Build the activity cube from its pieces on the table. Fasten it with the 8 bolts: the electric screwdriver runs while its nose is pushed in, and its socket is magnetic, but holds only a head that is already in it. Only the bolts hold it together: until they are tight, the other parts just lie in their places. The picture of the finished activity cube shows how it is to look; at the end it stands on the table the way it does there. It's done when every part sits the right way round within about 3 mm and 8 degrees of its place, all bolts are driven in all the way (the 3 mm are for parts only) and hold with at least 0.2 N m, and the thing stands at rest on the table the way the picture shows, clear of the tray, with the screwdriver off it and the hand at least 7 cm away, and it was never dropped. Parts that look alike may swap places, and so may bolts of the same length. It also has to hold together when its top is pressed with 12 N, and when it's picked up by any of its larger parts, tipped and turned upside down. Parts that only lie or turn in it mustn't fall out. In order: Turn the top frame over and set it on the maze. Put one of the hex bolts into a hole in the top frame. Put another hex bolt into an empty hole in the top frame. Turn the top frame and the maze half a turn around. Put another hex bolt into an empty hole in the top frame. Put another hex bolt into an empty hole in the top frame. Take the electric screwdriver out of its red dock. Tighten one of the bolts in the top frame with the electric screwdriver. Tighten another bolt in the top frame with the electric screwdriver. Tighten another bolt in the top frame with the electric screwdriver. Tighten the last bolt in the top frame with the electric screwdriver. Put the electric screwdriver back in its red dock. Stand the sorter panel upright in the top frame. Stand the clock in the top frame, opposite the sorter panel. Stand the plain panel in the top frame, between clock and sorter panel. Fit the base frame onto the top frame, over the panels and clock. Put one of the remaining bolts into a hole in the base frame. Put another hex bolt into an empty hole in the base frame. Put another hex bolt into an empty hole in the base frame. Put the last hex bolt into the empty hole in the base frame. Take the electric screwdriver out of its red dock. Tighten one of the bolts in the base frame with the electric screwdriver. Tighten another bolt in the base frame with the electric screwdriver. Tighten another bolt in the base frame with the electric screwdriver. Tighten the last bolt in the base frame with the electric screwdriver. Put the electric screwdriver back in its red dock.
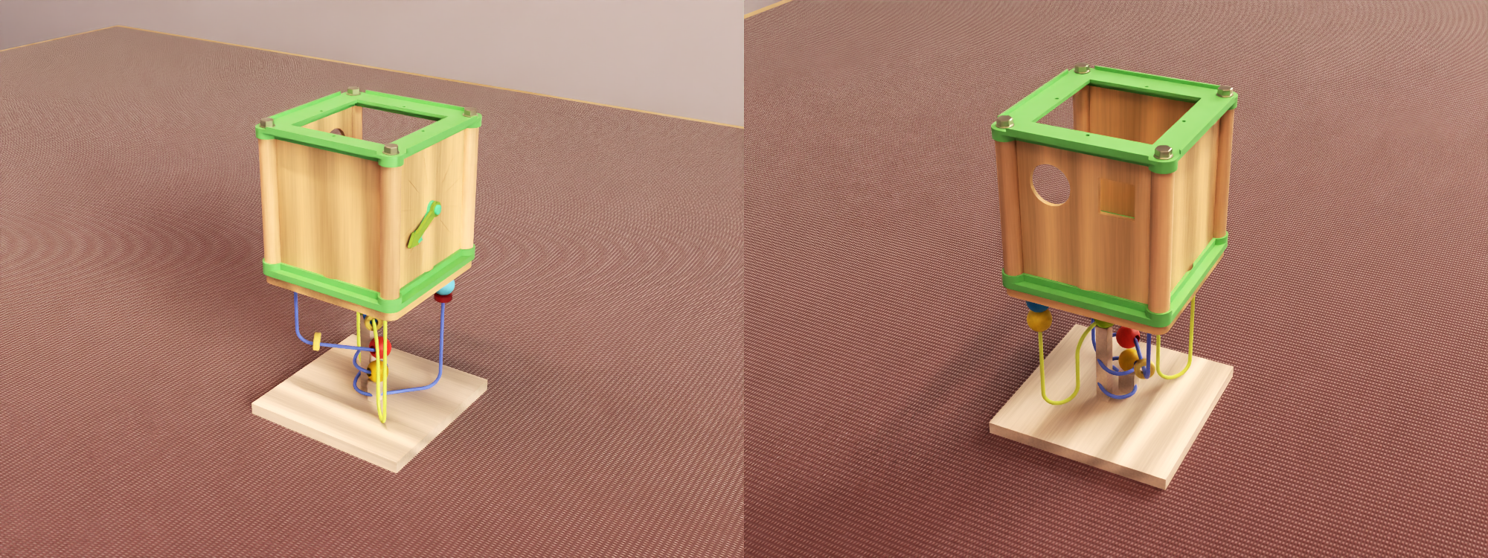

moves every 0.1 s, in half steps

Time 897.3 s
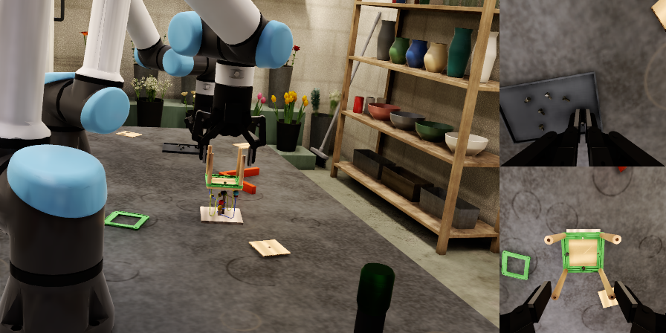C515 R497579540500600500599500511085 L475606685499600500600501497006

R500476500 L502482499
R502460499 L502470492499496503500
R505448493500502500500 L506462477498492505500
R510444481500506500500 L513458457499484510500
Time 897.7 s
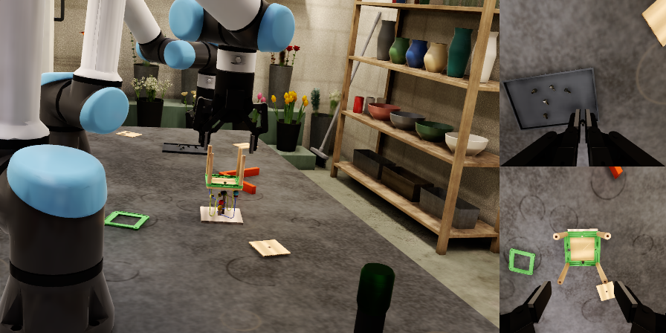C515 R497571539500600500599500510085 L476600682498600500600502500006

R520448466500510500500 L522460436500476516500
R531450447500516500500 L531464418500470521500
R539456433498522501500 L535468409502466524500
R548462420498524501500 L536470403502464524500
